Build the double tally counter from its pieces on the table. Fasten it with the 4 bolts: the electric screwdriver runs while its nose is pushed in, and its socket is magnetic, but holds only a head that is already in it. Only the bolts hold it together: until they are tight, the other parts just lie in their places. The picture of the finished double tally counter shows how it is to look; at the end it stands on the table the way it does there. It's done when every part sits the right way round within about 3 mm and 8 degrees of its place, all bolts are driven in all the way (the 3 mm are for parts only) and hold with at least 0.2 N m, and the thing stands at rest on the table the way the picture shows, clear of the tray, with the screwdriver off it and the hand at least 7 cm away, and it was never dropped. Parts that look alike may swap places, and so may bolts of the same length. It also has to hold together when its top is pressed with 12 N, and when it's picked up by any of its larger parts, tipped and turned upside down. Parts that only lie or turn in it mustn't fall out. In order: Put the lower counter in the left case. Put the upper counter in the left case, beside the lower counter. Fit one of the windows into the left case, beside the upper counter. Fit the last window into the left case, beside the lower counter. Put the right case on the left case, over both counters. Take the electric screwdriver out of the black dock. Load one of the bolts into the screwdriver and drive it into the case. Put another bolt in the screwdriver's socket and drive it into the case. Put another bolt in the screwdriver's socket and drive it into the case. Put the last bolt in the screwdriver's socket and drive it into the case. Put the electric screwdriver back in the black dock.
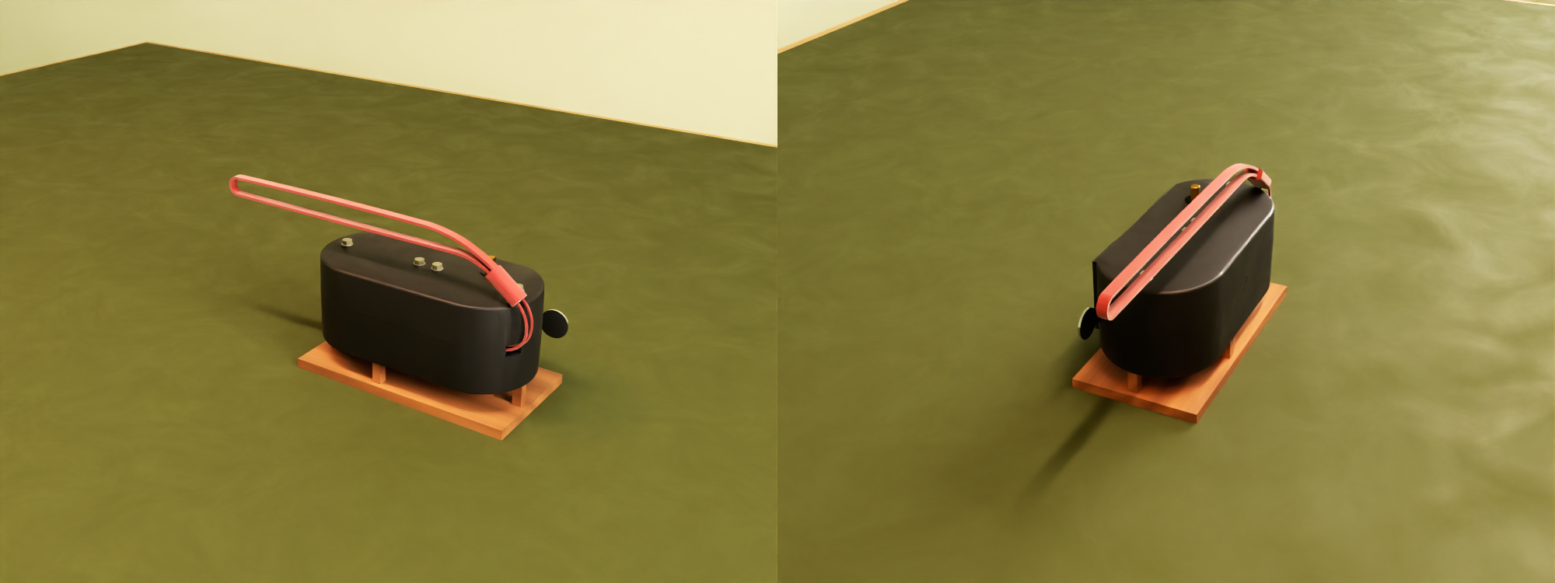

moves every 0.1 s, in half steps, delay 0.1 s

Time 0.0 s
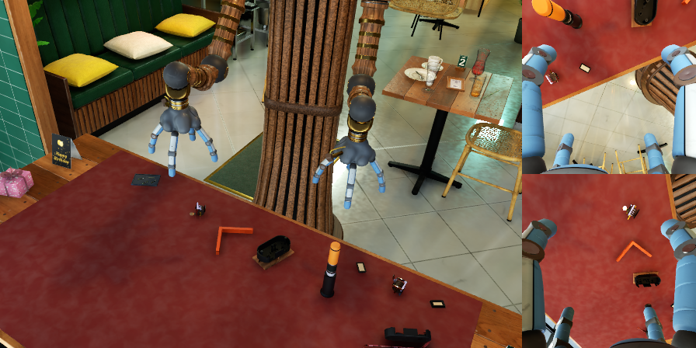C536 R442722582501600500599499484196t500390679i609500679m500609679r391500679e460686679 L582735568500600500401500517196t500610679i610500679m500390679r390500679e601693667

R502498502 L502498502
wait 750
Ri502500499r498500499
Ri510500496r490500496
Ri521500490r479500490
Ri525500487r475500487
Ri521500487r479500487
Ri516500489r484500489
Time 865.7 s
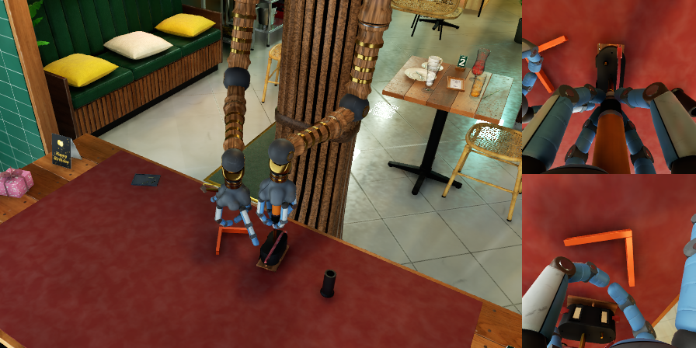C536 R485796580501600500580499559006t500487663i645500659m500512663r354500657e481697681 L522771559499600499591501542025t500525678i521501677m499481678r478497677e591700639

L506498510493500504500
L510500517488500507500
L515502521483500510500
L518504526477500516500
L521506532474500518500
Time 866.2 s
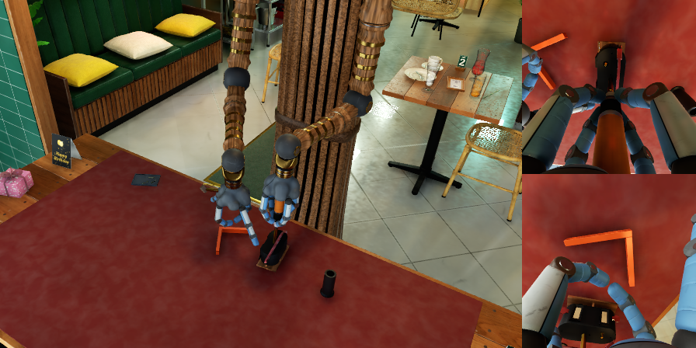C536 R485796580501600500580499559006t500487663i645500659m500512663r354500657e482697681 L524772562492599489590512542025t500525678i521501677m499481678r478497677e596700648

L520506530473500516500m501535475
L518508526474500515500
L515502521481500511500
R500498500 L510492517490500506500i466499476
R500490500 L508480514494500501500
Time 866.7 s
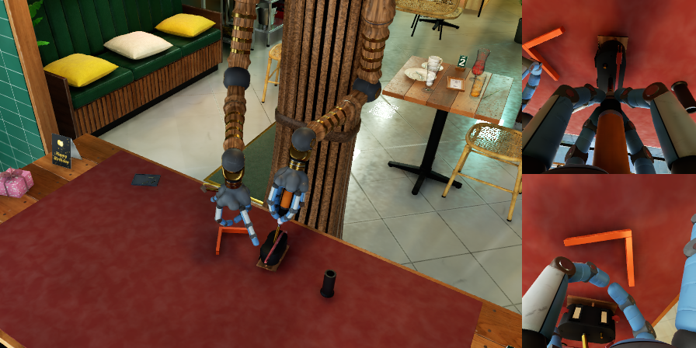C536 R485796580501600500580499559006t500487663i645500659m500512663r354500657e481697681 L528772568479593469587533537025t500525678i521501678m499481678r478497677e607696671

R499478503 L507470512
R493464511500506500500 L505470513
R482456525500514500500 L504474511
R459472545500528500500
R437496566501540502500 L502494503
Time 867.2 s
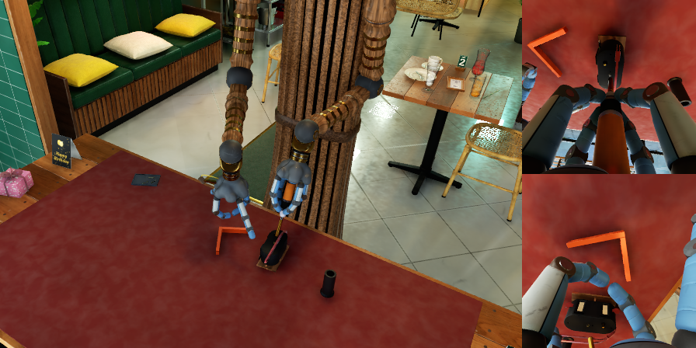C536 R482788583501600499585499553006t500487663i645500659m500512663r354500657e484698685 L530766571478592467587534536025t500525678i521501677m499481678r478497677e610694675

R425508573501546502500
R422510572501548502500
R420514573501548502500
R417516575501548502500
R417516575501548502500
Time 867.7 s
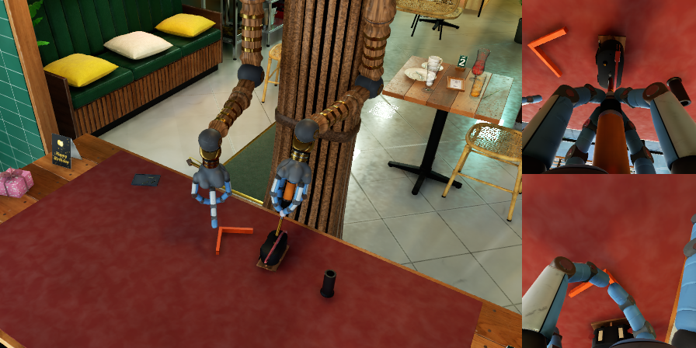C536 R461790602501600499599499512006t500487663i645500659m500512663r354500657e495700699 L530766571478592467587534536025t500525678i521501677m499481678r478497677e610694675

R420516576501546502500
R423516578503546501500
R424514580501548502500
R425512577501548502500
R426508575501548502500
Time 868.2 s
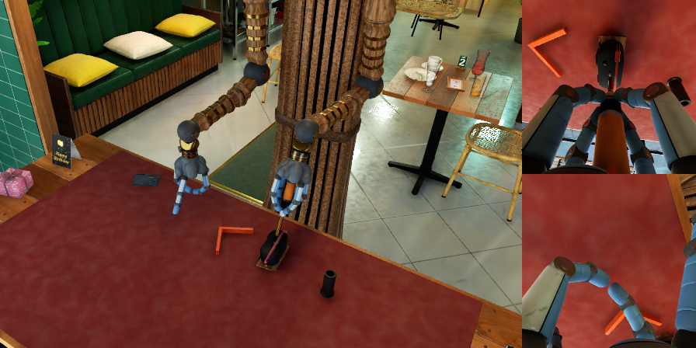C536 R439795624501600499594499466006t500487663i645500659m500512663r354500657e501700704 L530766571478592467587534536025t500525678i521501677m499481678r478497677e610694675

R425510573501546502500
R425516570503546501500
R423516567503546501500 L501496502
R422514568501548502500
R422512568501548502500
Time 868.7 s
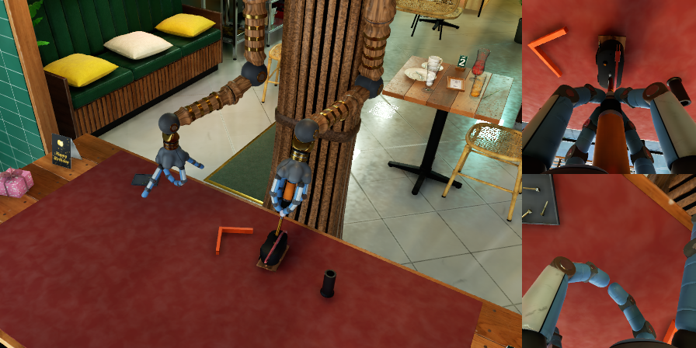C536 R417799643501600500570499429006t500487663i645500659m500512663r354500657e498700704 L530766571478592467587534536025t500525678i521501677m499481678r478497677e610694675

R423512569501546502500
R424510571501546502500
R426510572501546502500
R428508571501546502500
R433510570501542502500
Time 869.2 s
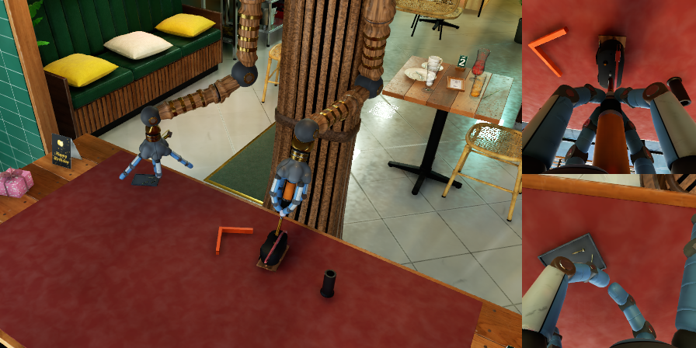C536 R396802662500600500531500405006t500487663i645500659m500512663r354500657e488700701 L530766571478592467587534536025t500525678i521501677m499481678r478497677e610694675

R449524551501530502500
R471538529501518502500 Lm500535474
R489538513501508502500
R499526503
R503512498501500502500
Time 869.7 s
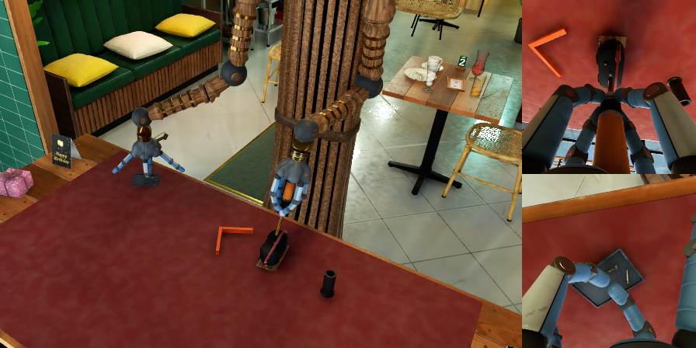C536 R386811672501600500511500401006t500487663i645500659m500512663r354500657e477699700 L530766571478592467587533536025t500525678i521501677m499481678r478497677e610694675

hold
hold
hold
hold
hold
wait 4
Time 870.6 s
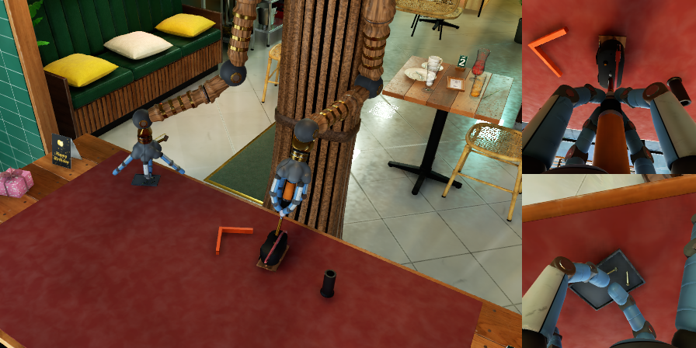C536 R386812671500600501511501401006t500487663i645500659m500512663r354500657e477699700 L530766571478592467587533536025t500525678i521501677m499481678r478497677e610694675

hold
hold
hold
hold
hold
Lr535505476
hold
hold
hold
hold
hold
hold
hold
hold
hold
hold
hold
hold
hold
hold
hold
hold
hold
hold
hold
hold
hold
hold
hold
hold
hold
hold
hold
hold
hold
hold
hold
hold
hold
hold
hold
hold
hold
hold
hold
Li466500476
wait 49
Lm501535474
hold
hold
Li466499476
hold
hold
hold
hold
hold
hold
hold
hold
hold
hold
hold
Lr535504475
hold
hold
R504500502
R504506502
R504512502
R503514501498500501500
R503514501
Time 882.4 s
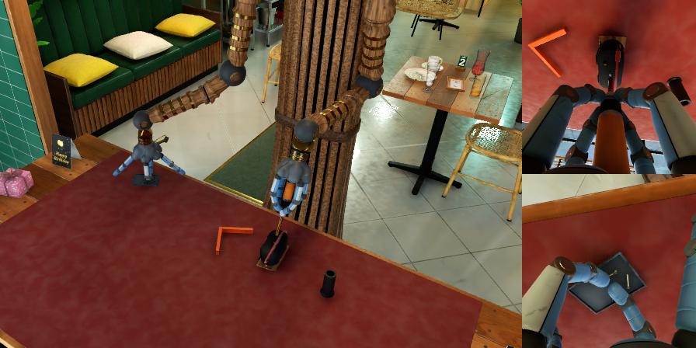C536 R386814672500600500511500401006t500487663i645500659m500512663r354500657e476699700 L530766571478592467587533536025t500525678i521501677m499481678r478497677e610694675

R504508502
R504504502
R504502500
R503500501
R503500501
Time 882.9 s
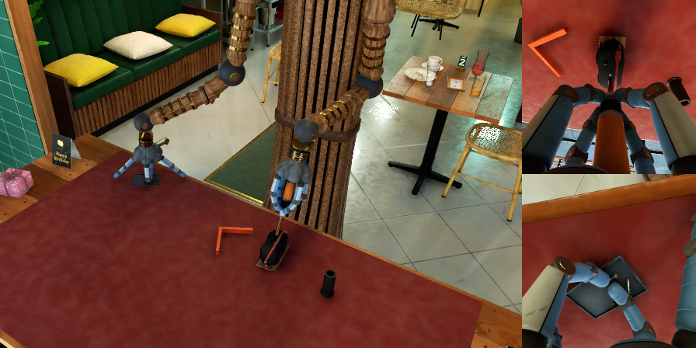C536 R386816672500600500511500401005t500487663i645500659m500512663r354500657e476698699 L530766571478592467587533536025t500525678i521501677m499481678r478497677e610694675

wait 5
R501500502
Lm500535474
R503500501
hold
Rt500499501
hold
hold
Rt500498501
Rt500498502
R504502502 Lr535505475
hold
R503502501
hold
hold
hold
Rt500497503
hold
Rt500502501m500497500
Rt500504501m500495500
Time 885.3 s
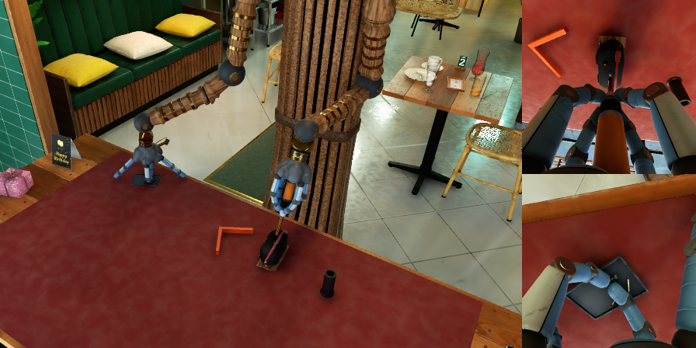C536 R386817672500600500511500401005t500488662i645500659m500512663r354500657e475698699 L530766571478592467587533536025t500525678i521501677m499481678r478497677e610694675

Rt500505500
Rt500499500m500499500
Rt500501499i499500500m500497498r502500502
Ri497500502r505500504
Ri496500503r506500505
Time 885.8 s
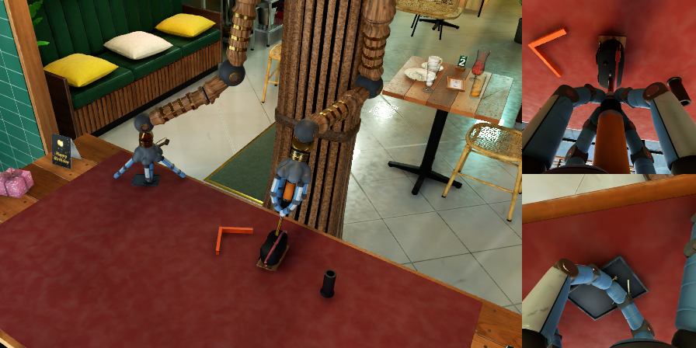C536 R386817672500600500511500401000t500492662i644500660m500508662r354500658e475698699 L530766571478592467587533536025t500525678i521501677m499481678r478497677e610694675

Ri499500501r505500504
Ri501500499r507500505
hold
Rr506500504
Ri497500502r504500503
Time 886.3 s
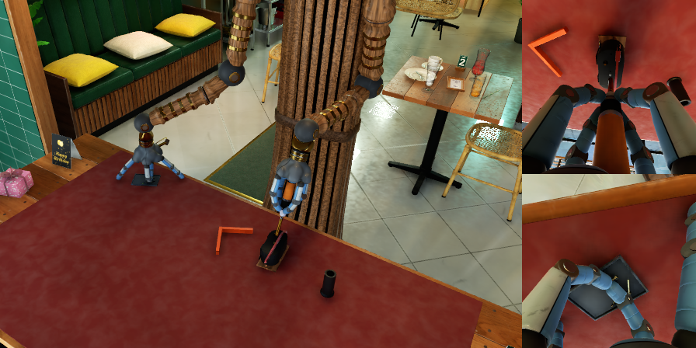C536 R386817672500600500511500401000t500492662i638500665m500508662r364500665e475698699 L530766571478592467587533536025t500525678i521501677m499481678r478497677e610694675

Ri496500503
R503498501m500499500
R503492501r501500500
R503484501i499500500m500499499r499500499 Lm501535474
R500478500i501500499
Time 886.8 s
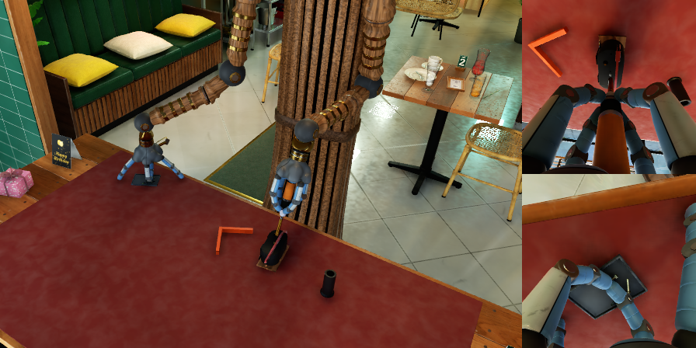C536 R387816672500600500511500401000t500492662i635500667m500507662r367500667e476699699 L530766571478592467587533536025t500525678i521501677m499481678r478497677e610694675

R502478499r497500498
R502480499
R503488501
R501494502
hold
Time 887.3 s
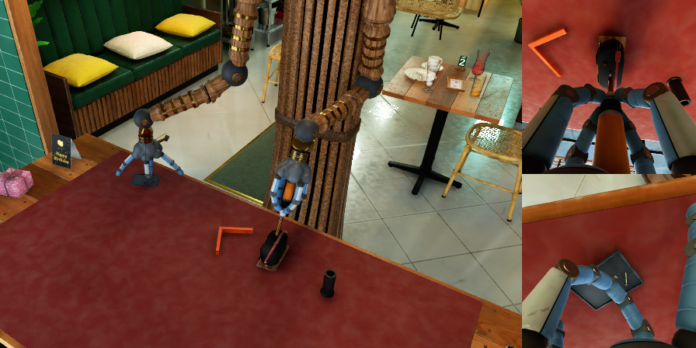C536 R387812672500600500511500401000t500492662i636500666m500508662r364500665e478699700 L530766571478592467587533536025t500525678i521501677m499481678r478497677e610694675

hold
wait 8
Rm500499500
hold
hold
hold
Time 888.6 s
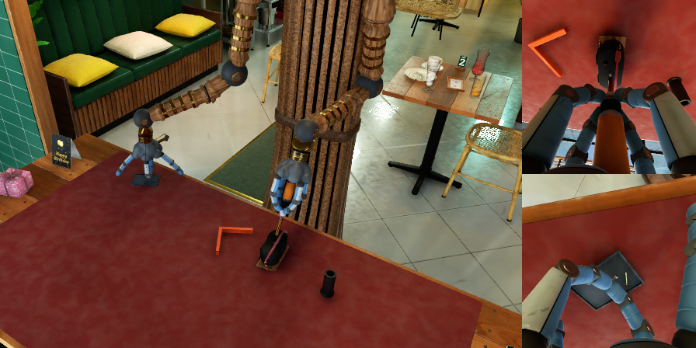C536 R386812672500600500511500401000t500492662i636500666m500507662r364500665e478699700 L530766571478592467587533536025t500525678i521501677m499481678r478497677e610694675

hold
Rt500501499
hold
hold
hold
hold
hold
hold
Li466500476
hold
hold
hold
Lm500535474
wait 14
R502492499 L500496500502498503500
R503482498 L496492498506492506500
R509470488498502497500 L490488494511482510500
R518460471496504493500 L480484491518472515500
R529460450495506487500 L472480484526462520500
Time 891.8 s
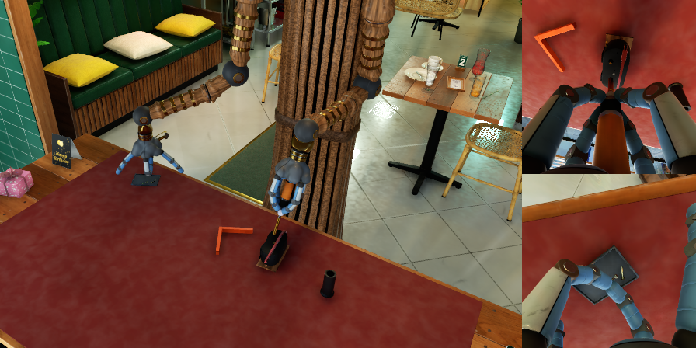C536 R388807669501600499509499400000t500492662i636500666m500507662r364500665e479699700 L527765570476592470581536547025t500525678i521501677m499481678r478497677e608695674

R538468431493510481500 L466478483530454524500
R546472417490512480500 L463476480535450523500
R552474411489512478500 L464474479537450522500
R553474410488512477500 L463472480538450521500
R553472410488512477500 L463472480540448520500
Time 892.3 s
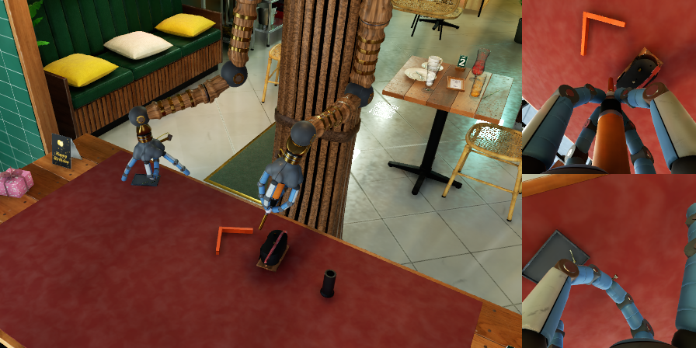C536 R399799648518598491499491400000t500492662i636500666m500507662r364500665e478699698 L517759566466593486542528586025t500525678i521501677m499481678r478497677e599698663

R553472413489514478500 L462472479542448519500
R552472415489514478500 L462476479542450519500
R549474415488512477500e472494489 L463474480541452515500
R546478417488512477500 L465472484544452511500
R545476420488514477500 L465472484547452509500
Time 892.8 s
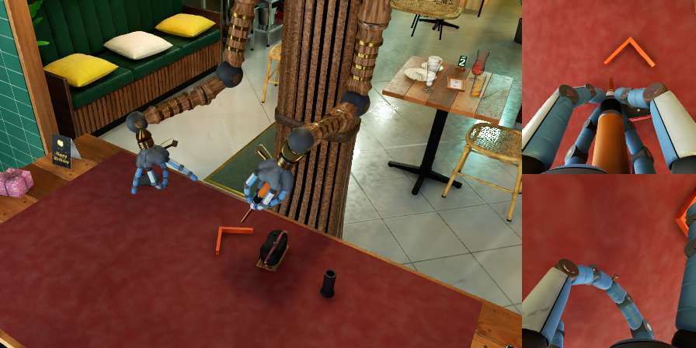C536 R414792624535591479484484403000t500492662i636500666m500507662r364500665e473698695 L505752560454589503493493600025t500525678i521501677m499481678r478497677e593700647

R548472416487512478500 L462474483548452506500m501535474
R549472415487512478500 L462474483550454505500
R551474414488514479500 L462474483550456505500
R552474415488514479500 L464474482549456504500
R555474421488514477500 L464474482550456503500
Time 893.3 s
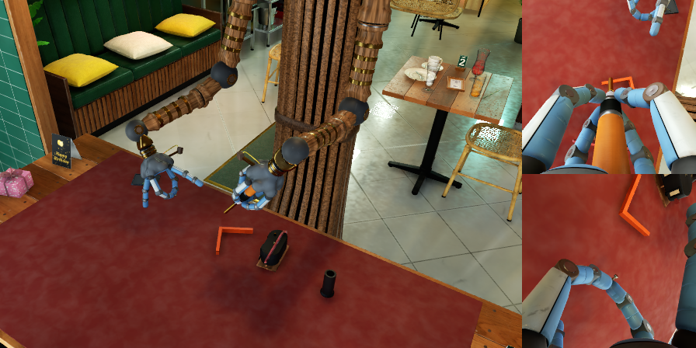C536 R427785600549580466468480407000t500492662i636500666m500507662r364500665e469696690 L493746556445581521454450573025t500525678i521501677m499481678r478497677e590699630

R552474423488514477500 L464474479551458500500
R544476422488512479500 L466474478550460498500t500475486
R536480432490510483500 L465484484543466498500
R530482449492510486500 L464498494531476498500
R523486465494508490500 L473506505518488499500
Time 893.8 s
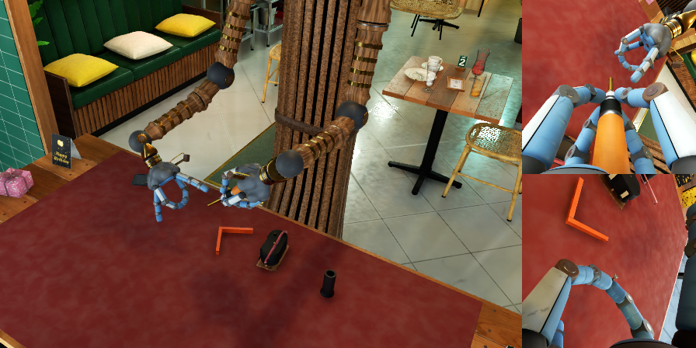C536 R439778579558567454455479413000t500492662i636500666m500507662r364500665e466695684 L482741551436570533434429524025t500525679i521501677m499481678r478497677e586696616

R516490476494504494500 L486506508507494500500
R508492486496502498500 L492504507
R507494491498502497500 L494504506
R505496492 L498502504
L499500503
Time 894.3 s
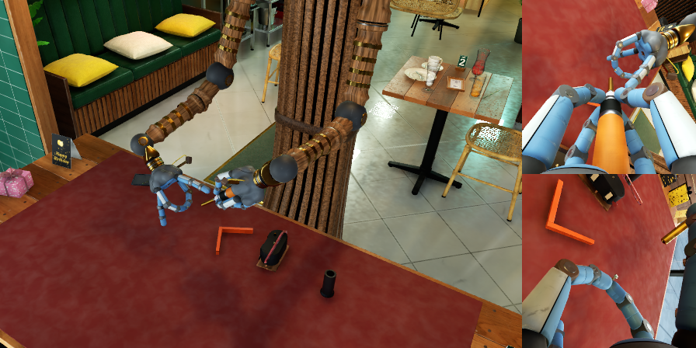C536 R443776573560563450451479415000t500492662i636500666m500507662r364500665e465694682 L478743553435568535433428517025t500525679i521501677m499481678r478497677e584695614

R502498499 L499500503i466499476
R502498499
hold
R503496501
hold
L503498501
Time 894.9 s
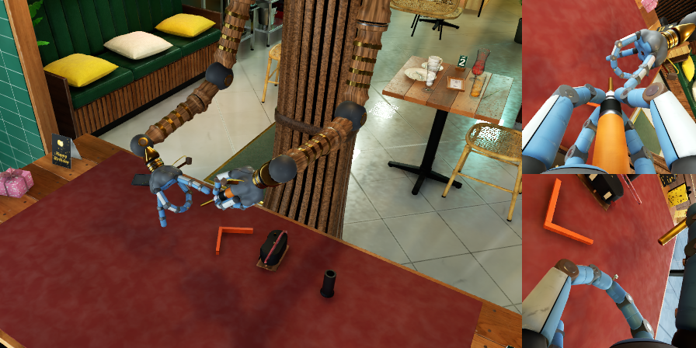C536 R443776573560563450451479415000t500492662i636500666m500507662r364500665e465694681 L478743553435568534433428517025t500525679i521501677m499481678r478497677e584695614

hold
hold
hold
hold
hold
hold
hold
hold
Lt500475485
hold
hold
hold
hold
hold
hold
hold
hold
hold
Li466500476
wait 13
Lm500535474
hold
hold
hold
hold
hold
hold
hold
hold
hold
hold
hold
L499498503
L496502505
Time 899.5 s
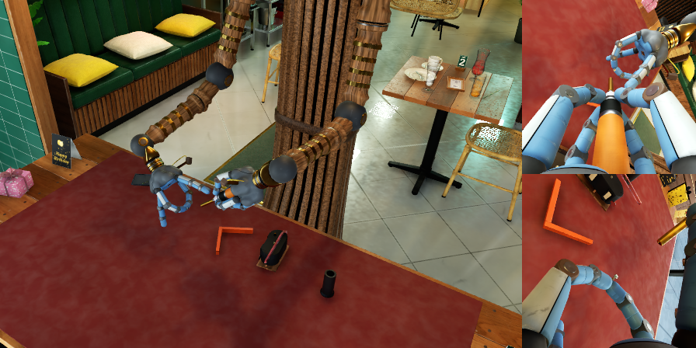C536 R443776573560563450451479415000t500492662i636500666m500507662r364500665e465694681 L478743553435568534433427517025t500525679i521501677m499481678r478497677e584695614

L489510509
L477520516503498501500
L469528523
L467530527
L470528525
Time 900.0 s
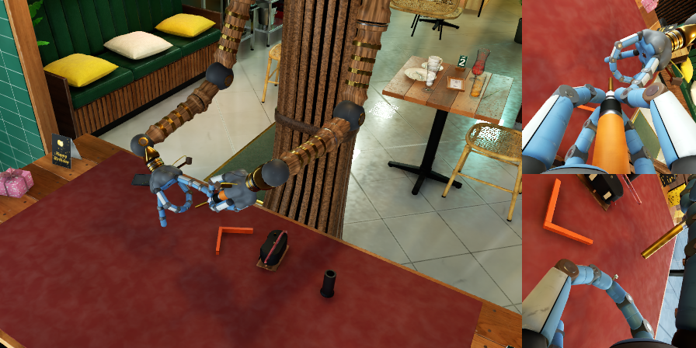C536 R443776573560563450451479415000t500492662i636500666m500507662r364500665e465694681 L471749556435567535433427515025t500525679i521501677m499481678r478497677e583695614

L477520521
L486510515
L493504511
L496502509
L499500505
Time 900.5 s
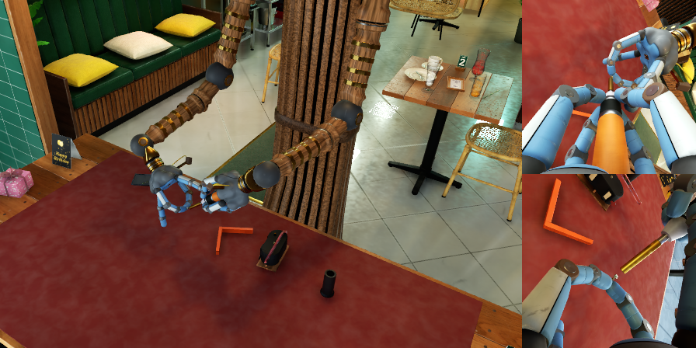C536 R443776573560563450451479415000t500492662i636500666m500507662r364500665e465694681 L466754561435567535433427515025t500525679i521501677m499481678r478497677e581695614

R501496502 L500500504
L500498504
hold
R503500501 L501496502
hold
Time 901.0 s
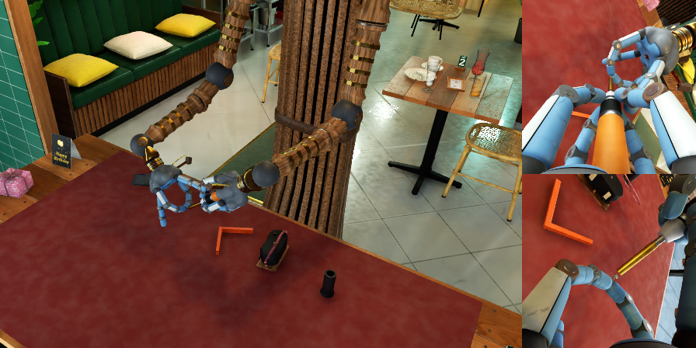C536 R443776573560563450451479415000t500492662i636500666m500507662r364500665e465694682 L465754562435567535433427515025t500525679i521501677m499481678r478497677e581695615

R501498502
hold
Lm501535474
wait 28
R504496502
R505496501
hold
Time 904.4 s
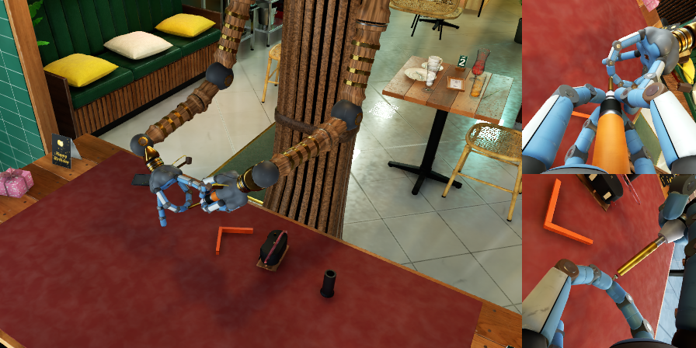C536 R443776573560563450451479415000t500492662i636500666m500507662r364500665e465694682 L465754562434567535433427515025t500525679i521501677m499481678r478497677e581695615

hold
R503498501
R504496500
Lm500535474
R504496500
hold
